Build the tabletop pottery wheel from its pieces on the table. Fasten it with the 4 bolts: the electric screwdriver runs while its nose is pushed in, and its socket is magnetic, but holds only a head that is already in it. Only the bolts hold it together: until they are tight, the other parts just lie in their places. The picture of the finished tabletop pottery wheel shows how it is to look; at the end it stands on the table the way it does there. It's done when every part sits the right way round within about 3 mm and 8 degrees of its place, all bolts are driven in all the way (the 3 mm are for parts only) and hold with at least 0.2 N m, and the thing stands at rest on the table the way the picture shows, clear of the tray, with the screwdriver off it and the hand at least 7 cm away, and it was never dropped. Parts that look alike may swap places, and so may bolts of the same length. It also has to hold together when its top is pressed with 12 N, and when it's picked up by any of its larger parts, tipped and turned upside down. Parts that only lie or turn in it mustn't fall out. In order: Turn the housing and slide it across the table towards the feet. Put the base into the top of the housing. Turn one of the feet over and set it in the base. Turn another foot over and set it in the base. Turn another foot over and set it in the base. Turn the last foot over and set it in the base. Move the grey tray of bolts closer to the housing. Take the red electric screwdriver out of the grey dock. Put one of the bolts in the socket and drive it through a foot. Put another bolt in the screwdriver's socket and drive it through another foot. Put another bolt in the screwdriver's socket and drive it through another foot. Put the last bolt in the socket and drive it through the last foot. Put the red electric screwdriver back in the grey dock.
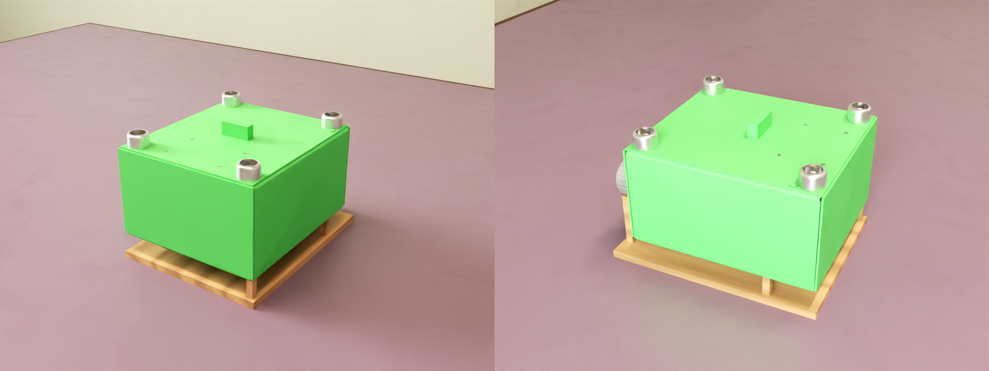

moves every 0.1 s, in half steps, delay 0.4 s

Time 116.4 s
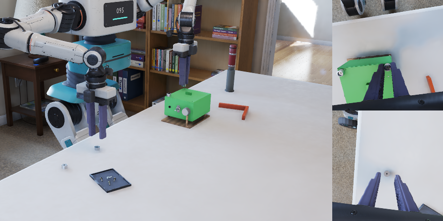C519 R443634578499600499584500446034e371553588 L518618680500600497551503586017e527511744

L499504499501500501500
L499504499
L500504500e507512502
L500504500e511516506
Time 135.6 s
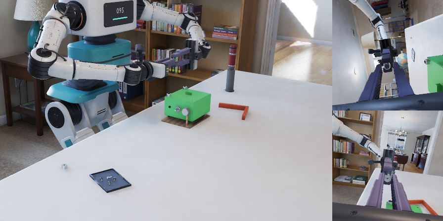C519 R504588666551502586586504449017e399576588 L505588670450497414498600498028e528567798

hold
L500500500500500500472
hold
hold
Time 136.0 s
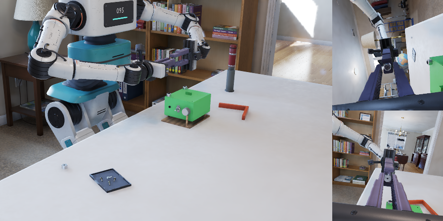C519 R504588666551502586586504449017e399576588 L504587666450497414498600498028e529568796

hold
hold
hold
hold
hold
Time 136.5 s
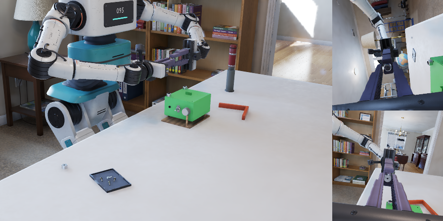C519 R504588666551502586586504449017e399576588 L504587666450498414498600498017e529568796

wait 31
R500500500500500500515
R500500500500500500513
hold
hold
R499500499 L503502500504500499500
R494500494 L509506497510500496500
R488500484 L516514496517500489500
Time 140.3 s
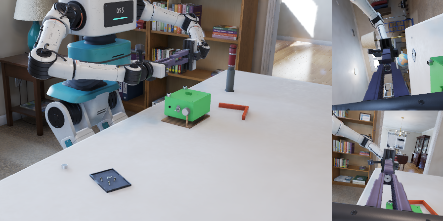C519 R504588666551502586586504449027e399576588 L504587666450498414498600498017e529568796

R484500474 L521522493529500481500
R478500466e476482495 L531528492540500476500
R474502458 L540532492547500471500
R470508451494500503504 L547536494552500470500
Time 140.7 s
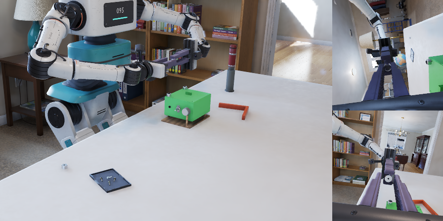C519 R503588665551502586586504449030e399575588 L505588666450501414500600502017e530566795

R465516445489498505500 L548538496553500469500
R458522435484498510500 L547536500553500469500e503384417
R451530428477500514500 L548534501553498469500
R447536421471500516500 L549532503553498466500
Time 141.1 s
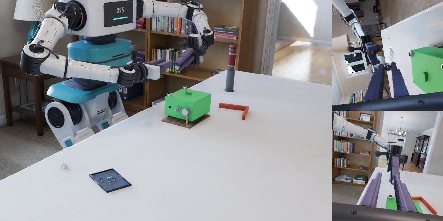C519 R498589657551503586586504448030e391571586 L512595664453539420520592533017e535545787

R444540415470500518500 L551530504553500466500e480434395
R443542414471500519500 L551530504552500467500e481464396
R443542417471498519500 L548530504550500469500e483490398
R444540415470498518500 L542530504546500473500e483504403
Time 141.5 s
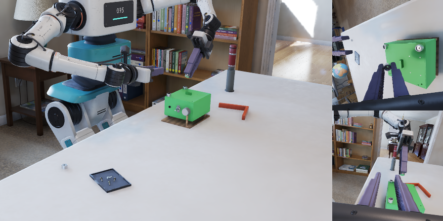C519 R489593644551517585585503448034e384564586 L522603664465572440536569562017e536527772

R444536415468500519500 L532530502537500478500
R445534417468500519500 L523524503526500484500e486516439
R447536415470498518500 L513518502517500489500
R445536417470498518500 L506512500e499514484
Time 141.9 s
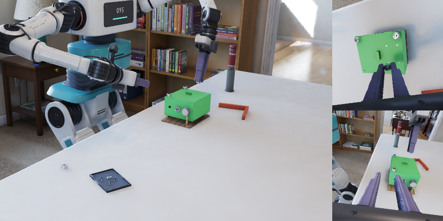C519 R475603623546545577585503448034e373555587 L535612665489597479550524583017e530518744

R444534415468500519500 L503506500501500499500
R446534414468500519500
R446538414468500519500
R444538412468500519500
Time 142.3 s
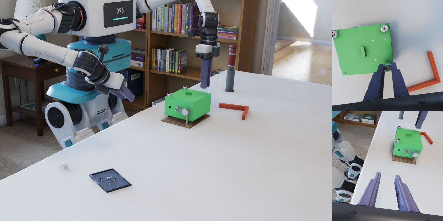C519 R463611604538567564585502447034e369553589 L539617666500600497551503586017e528521735

R444536412468500519500
R443534411470500518500
R443534408470500518500
R443534408468500519500
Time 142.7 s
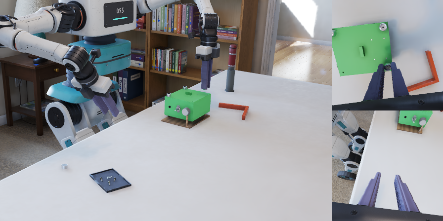C519 R452618587528583548584502446034e368552589 L540617666500600497551503586017e528521735

R443532414468500519500
R447530421470498518500
R455526430474498516500
R466520444480500514500
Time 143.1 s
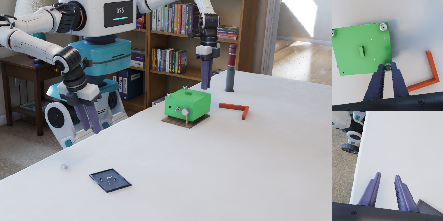C519 R438626565514596524584501446034e367551590 L540617666500600497551503586017e528521735

R476512460486500508500
R485506476491500505500
hold
hold
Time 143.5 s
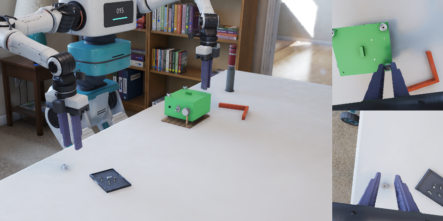C519 R427632548502600504584501446034e368552589 L540617666500600497551503586017e528521735

hold
hold
hold
hold
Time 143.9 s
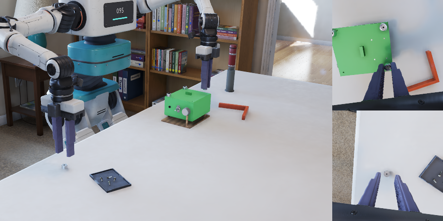C519 R424634544498600499584501446034e368552589 L540617666500600497551503586017e528521735

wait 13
L501502499
L504504499
L507506499
L507506499
L507508499
L507510499
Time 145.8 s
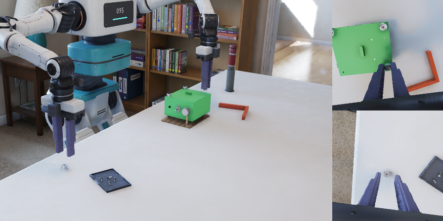C519 R424634544498600499584501446034e368552589 L540618666500600497551503586017e528522735

L506510497
L503506497
L500504497
L500506497
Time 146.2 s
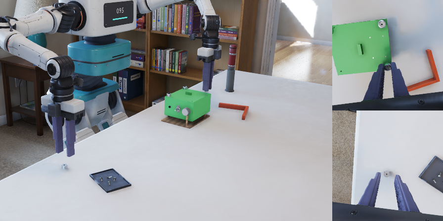C519 R424634544498600499584501446034e368552589 L542619666500600497551503586017e529523734

L501506499
L501504501
L500504500
L500504500
